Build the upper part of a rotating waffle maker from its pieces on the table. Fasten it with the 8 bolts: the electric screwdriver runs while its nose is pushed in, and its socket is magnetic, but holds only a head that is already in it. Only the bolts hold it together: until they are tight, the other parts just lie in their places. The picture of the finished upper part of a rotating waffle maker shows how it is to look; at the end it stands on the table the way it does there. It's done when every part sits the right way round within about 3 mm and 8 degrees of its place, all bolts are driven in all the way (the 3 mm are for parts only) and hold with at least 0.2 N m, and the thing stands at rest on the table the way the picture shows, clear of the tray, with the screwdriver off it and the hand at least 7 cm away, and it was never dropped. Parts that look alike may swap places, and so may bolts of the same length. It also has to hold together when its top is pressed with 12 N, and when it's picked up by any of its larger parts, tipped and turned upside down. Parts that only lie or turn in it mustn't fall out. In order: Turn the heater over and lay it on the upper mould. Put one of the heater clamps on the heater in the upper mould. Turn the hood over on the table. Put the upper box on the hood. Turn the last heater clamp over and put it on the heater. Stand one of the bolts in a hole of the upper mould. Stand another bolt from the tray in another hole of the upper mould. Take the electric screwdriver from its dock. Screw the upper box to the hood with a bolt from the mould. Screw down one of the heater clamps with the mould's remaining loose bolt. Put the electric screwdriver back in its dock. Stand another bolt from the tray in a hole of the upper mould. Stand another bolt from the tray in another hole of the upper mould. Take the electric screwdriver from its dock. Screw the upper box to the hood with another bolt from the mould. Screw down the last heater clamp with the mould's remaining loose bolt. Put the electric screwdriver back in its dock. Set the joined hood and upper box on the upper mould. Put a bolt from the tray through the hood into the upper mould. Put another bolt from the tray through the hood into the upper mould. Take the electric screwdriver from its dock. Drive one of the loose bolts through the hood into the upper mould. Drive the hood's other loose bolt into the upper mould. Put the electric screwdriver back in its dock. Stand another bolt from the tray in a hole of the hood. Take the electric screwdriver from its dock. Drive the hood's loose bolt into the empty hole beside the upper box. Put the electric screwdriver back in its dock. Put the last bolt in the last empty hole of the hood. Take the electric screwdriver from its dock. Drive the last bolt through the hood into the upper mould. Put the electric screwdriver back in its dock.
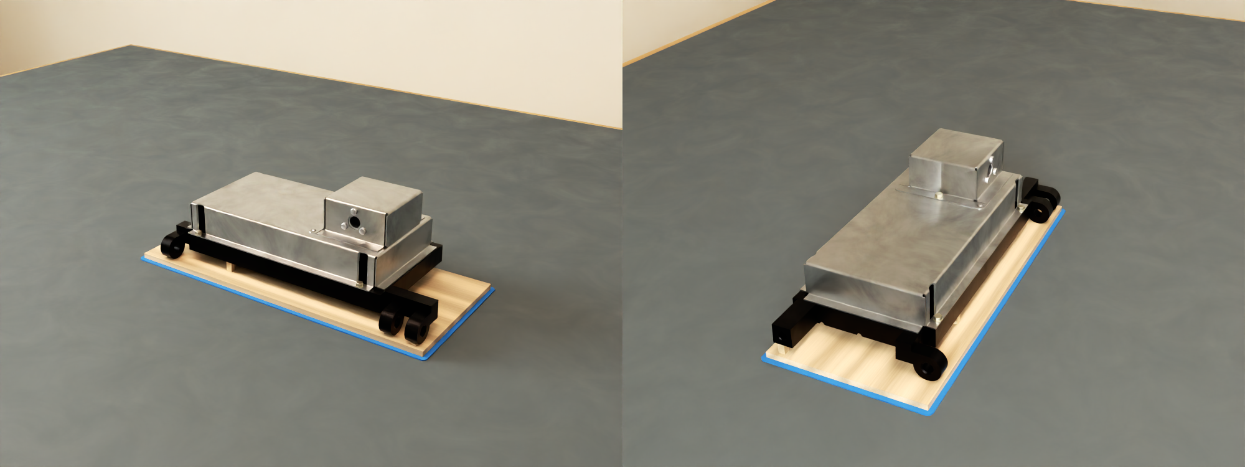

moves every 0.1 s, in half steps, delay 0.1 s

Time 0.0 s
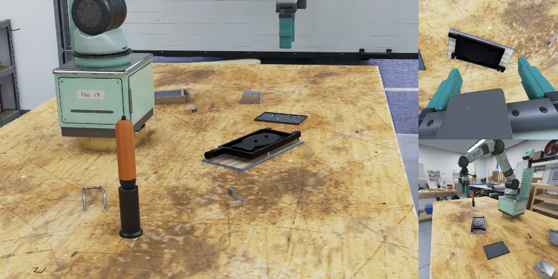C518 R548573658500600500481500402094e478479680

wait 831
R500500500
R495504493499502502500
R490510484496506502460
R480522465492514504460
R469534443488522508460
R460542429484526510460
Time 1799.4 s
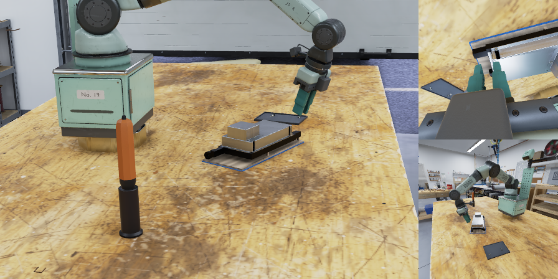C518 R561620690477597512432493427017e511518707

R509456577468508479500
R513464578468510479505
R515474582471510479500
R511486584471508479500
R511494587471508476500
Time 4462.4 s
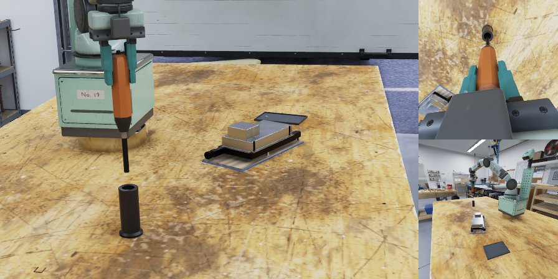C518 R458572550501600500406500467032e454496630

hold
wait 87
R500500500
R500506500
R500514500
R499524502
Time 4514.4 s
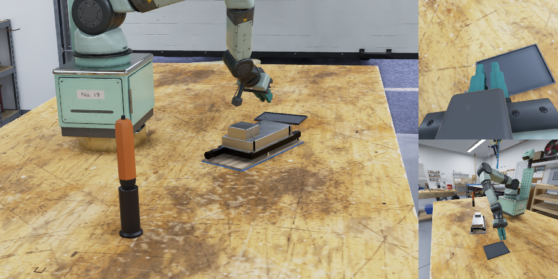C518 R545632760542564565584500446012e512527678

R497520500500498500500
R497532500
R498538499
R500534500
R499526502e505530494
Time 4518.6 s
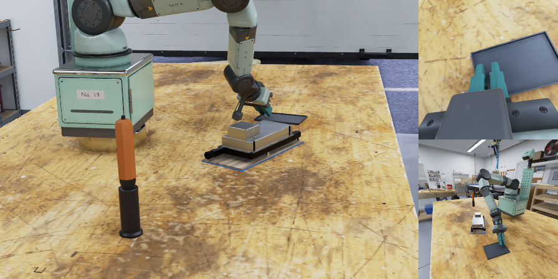C518 R545644760541564565585500447012e515538676

R500506500
R500504500
hold
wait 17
R500500500500498500497
hold
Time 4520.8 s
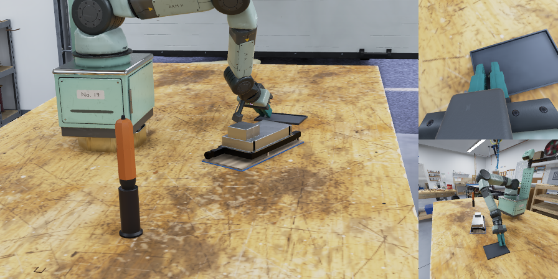C518 R545645760541564565585500447012e515539676

R500500500500500500500
hold
R500500500500500500497
hold
hold
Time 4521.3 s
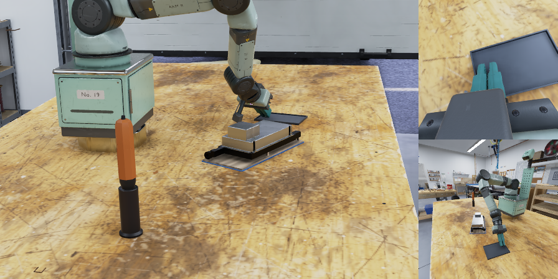C518 R545645760540564566585500448006e515539676

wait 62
R500496500
R500492500
R501484498498500499500
R499478494493498496500
R497472487485492493500
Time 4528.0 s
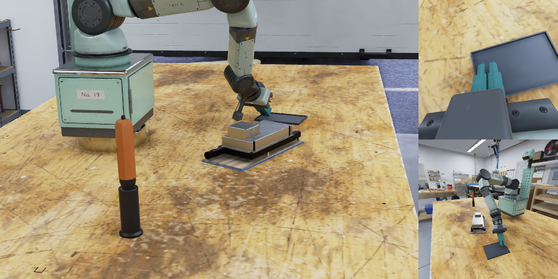C518 R545642760541564565585499448006e514535678

R494470479479488491500
R494472472473486488500
R493474468469484487500
R491478464469482487500
R492482462469482487500
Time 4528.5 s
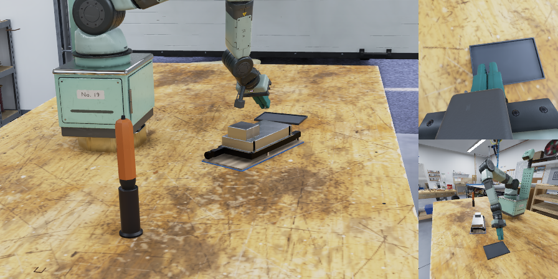C518 R543635753540574554590480461006e510516689

R492486462469482490500
R492486462469482490500
R492488460469480490500
R492490460468480492500
R490492458467480493500
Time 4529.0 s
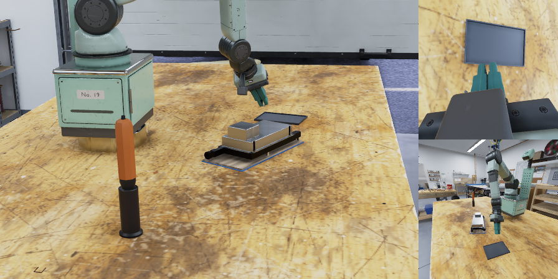C518 R541631743539583539592464485006e503503701

R492492460469480493500
R490494458470478496500
R487496459470478496500
R489496460470478496500
R489498460468478497500
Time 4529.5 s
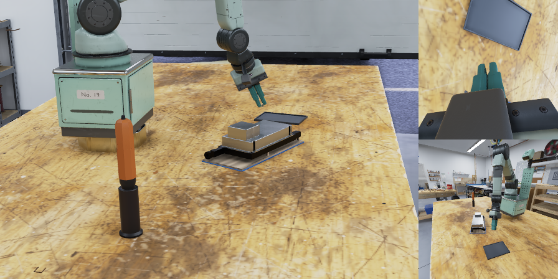C518 R538630732537590523590459514006e497497713

R490498458468478497500
R489498460470478499500
R489500460469478500500
R489500460469478500500
R489502457469478503500
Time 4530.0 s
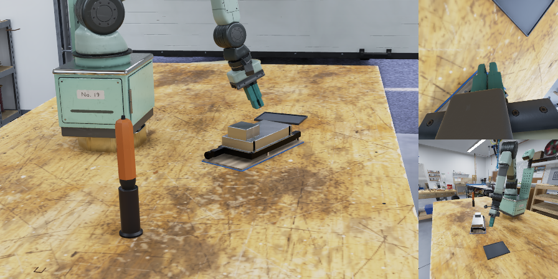C518 R535629721536593505584466542006e492496726

R490504456469476503500
R492506457471476504500
R489508460471478504500
R491512461469478506500
R492516462471478507500
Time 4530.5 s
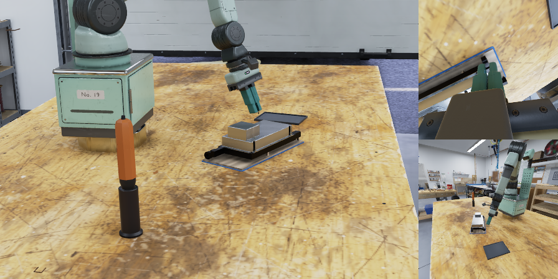C518 R532631710533593486573484566006e489501738

R495520465476480507500
R500526472481486505500
R502526481487490503500
R503524490493496502500
R504514495
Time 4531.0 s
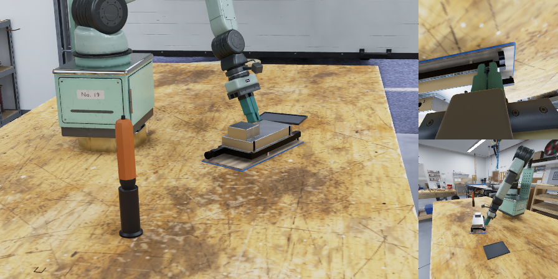C518 R532637703531592474563500577006e491510746

hold
hold
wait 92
R501502498
R505504497500498500500
R507506495
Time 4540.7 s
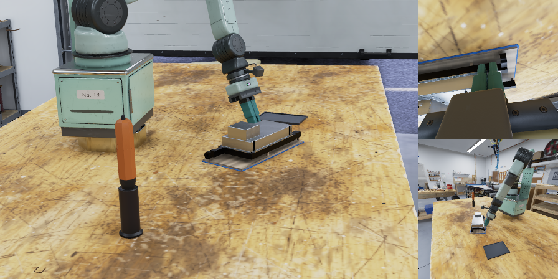C518 R532638702531592474563500577006e491511746

hold
hold
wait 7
R500502500
R500504500
R500506500
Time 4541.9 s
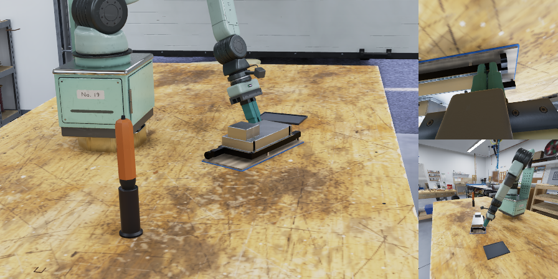C518 R533639702531592474563500578006e492512746

R500506500
R500506500
R502506501
R502506501
hold
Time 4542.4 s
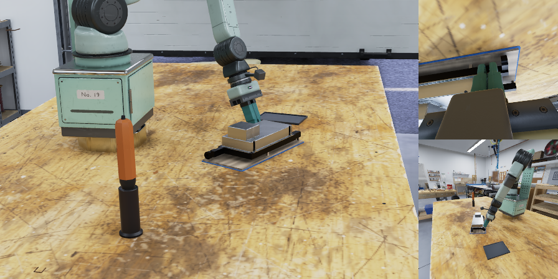C518 R533640702531591474563500578006e492514746

R500500500
hold
hold
hold
hold
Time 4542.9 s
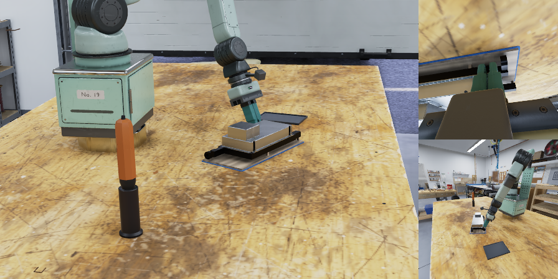C518 R533640702531592474563501578006e493514746

hold
hold
hold
hold
hold
hold
R500502500
hold
R502502501
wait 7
R500500500
hold
hold
hold
hold
hold
hold
R500500500500500500508
hold
hold
hold
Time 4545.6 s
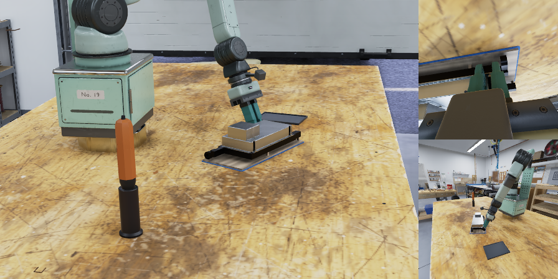C518 R533640702531592474563500578014e493514746

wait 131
R499498502
R497492503
R496484505
R495472503500502500500
R497464500500504500500
R514458486501510496500
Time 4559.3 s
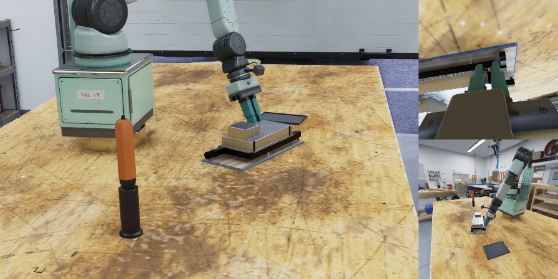C518 R532634702531591474564500576014e490508745

R532456467501518493540
R552456447503524490540
R559458435503528490538
R559458422503530490500
R553460414500532490500
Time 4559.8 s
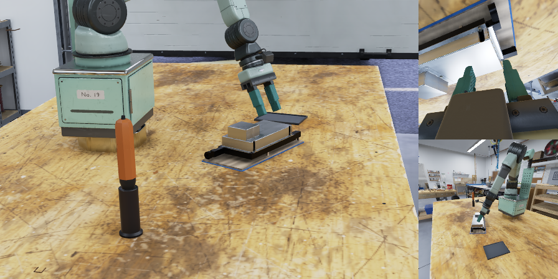C518 R544624688532590469579493561056e493500731

R542460411501532493500
R534460409501532493500
R528458404502532491500
R519460404502530494500
R513460399502530494500
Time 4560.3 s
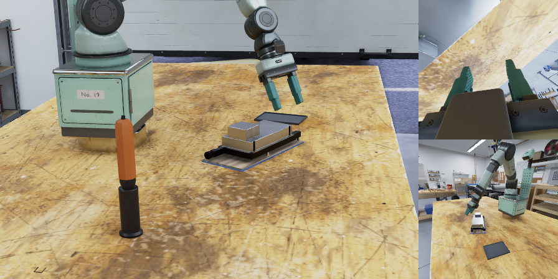C518 R553613664528588462592486536056e496495712

R507462400501530496500
R503464399503530497500
R499466403504530495500
R490466401504532495500
R483464401503530497500
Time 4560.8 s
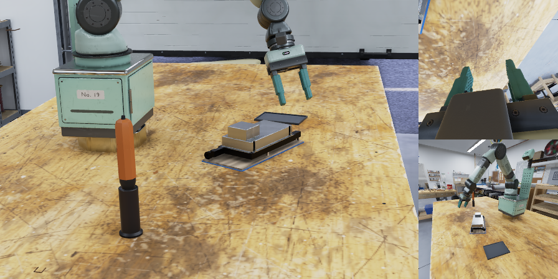C518 R552604638520588457598482509056e495492694

R476466400504530498500
R470468401505530497500
R465468404505530497500e485494446
R461466406505530497500
R457468410505528497500
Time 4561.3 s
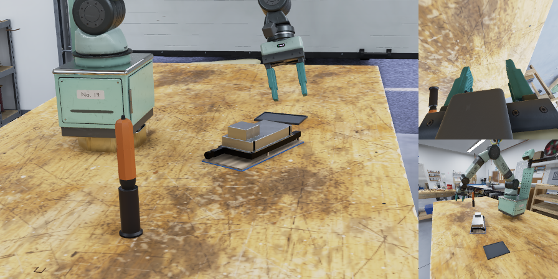C518 R543594609509590457595480478056e490490678

R452470411507528498500
R447474413507528498500
R442478416507530498500
R440478422508528496500
R433478421510528498500
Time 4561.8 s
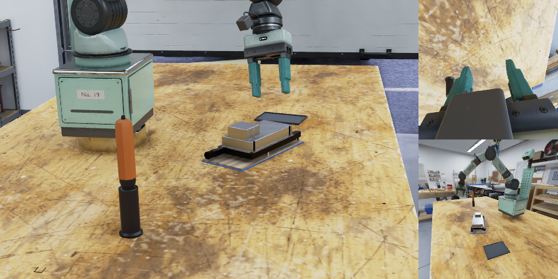C518 R529588589502592462587480455056e484489664

R432478426510528498500
R428482430510528498500
R424482432511526496500
R418482433511526496500
R413484436511528496500
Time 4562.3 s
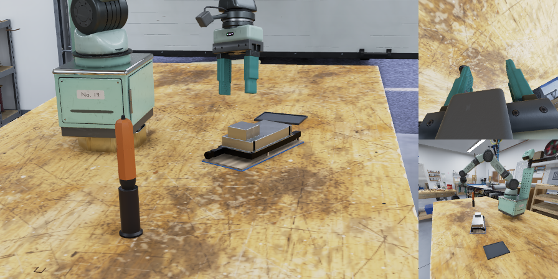C518 R507582569496596472571483431056e475490651

R409486441511528496500e466508456
R408488445512526495500
R404488450514526493500
R403492454515526494500
R408498461515524494500
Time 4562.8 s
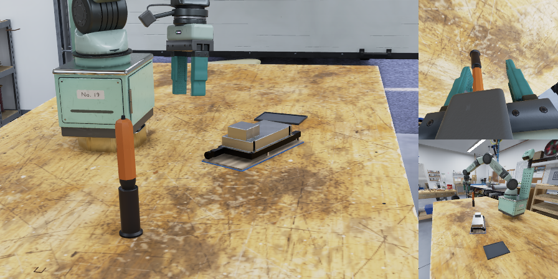C518 R485579557496599484553489416056e463492639

R404504465515524494500
R402510471515524494500
R411518479515522494500
R427522484512518495500
R451520491508512496500
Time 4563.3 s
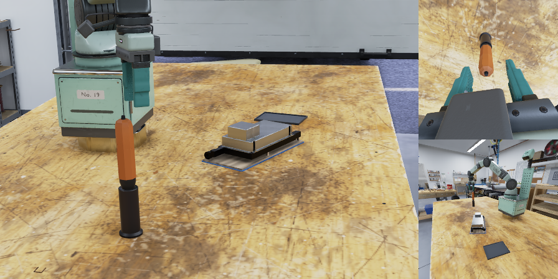C518 R460583550500600499534499406056e452497628

R476514498
R490508500
hold
hold
hold
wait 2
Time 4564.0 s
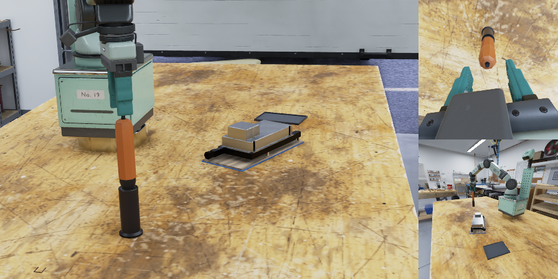C518 R458585550500600499533499406056e450498627

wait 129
R500502500
R502508501
R502516504497502500500
R503528503497504500500
R502538501
R500548500498500499500
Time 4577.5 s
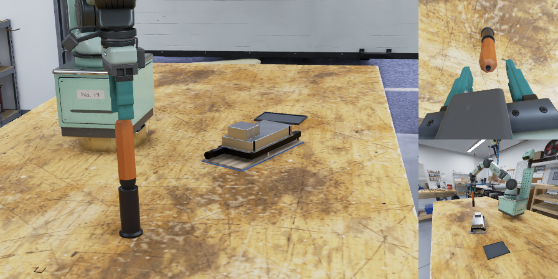C518 R458590551500600498531498405056e451499626

R500548500
R501548498
R503544497
R501532498
R500518500
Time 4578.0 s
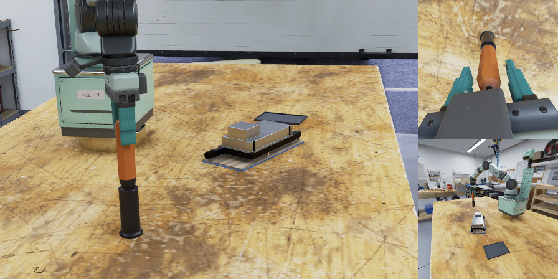C518 R459602550500600497532497405056e451504623

R500508500
hold
R501500498500500500460
R500500500500500500460
R500500500500500500460
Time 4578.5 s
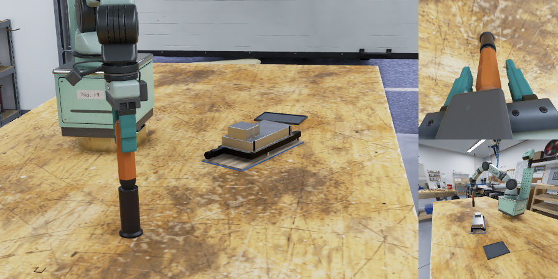C518 R459603550500600497532497405052e452504623

R500500500500500500460
R500500500500500500468
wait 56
R500496500
R500486500
R498470499
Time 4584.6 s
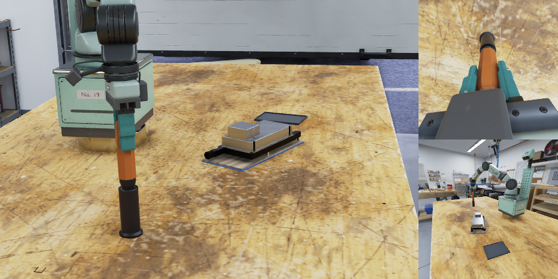C518 R459603550500600497532497405032e451504623

R498450499
R498434499
R497424500
R499424502
R500426500
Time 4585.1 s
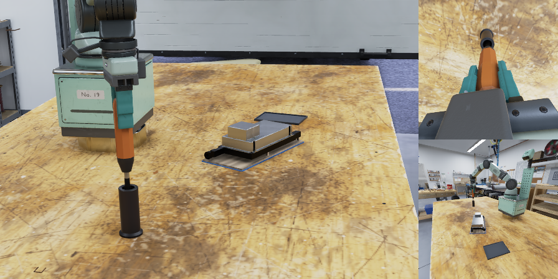C518 R458588551500600497532497405032e450497628

R507430501500502500500
R519440508500504500500
R539448519500506500500
R560462537500508500500
R574474555500512500500
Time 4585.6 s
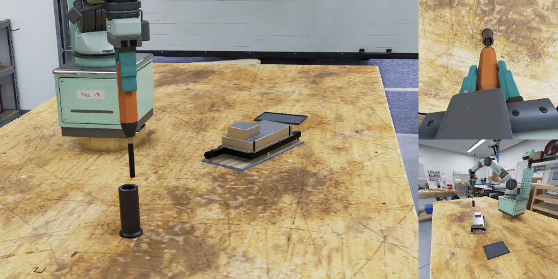C518 R466572555500600498528498404032e452491634

R578482569500514500500e540468556
R573488575500514500500
R569492580500512500500
R565492587501512498500
R563492590501514498500
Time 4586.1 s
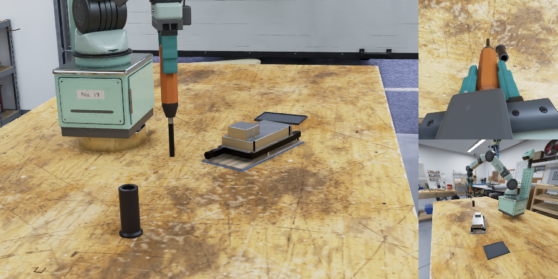C518 R483569572500600497517497401032e460482649

R560494591503514500500
R556498593502514501500
R554500591500514500500
R553500590501514498500
R552500592501512498500
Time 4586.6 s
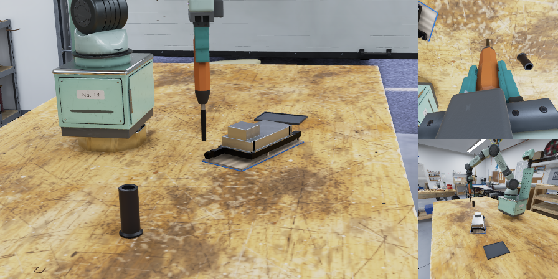C518 R499569596500600497504497400032e463476664

R551500596502512501500
R552502600502514501500
R546502598501514498500
R547504601501514498500
R550500600501514498500
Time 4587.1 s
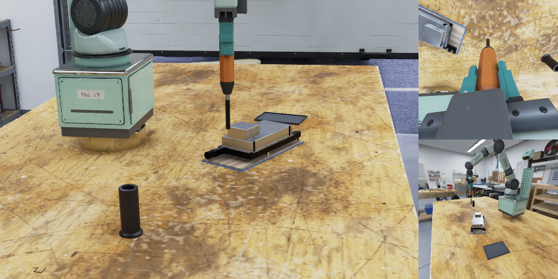C518 R512570621501600498492498400032e464472676

R548502599502514501500
R542502600500512500500
R538508601500512500500
R537510603501514498500
R536512604503514500500
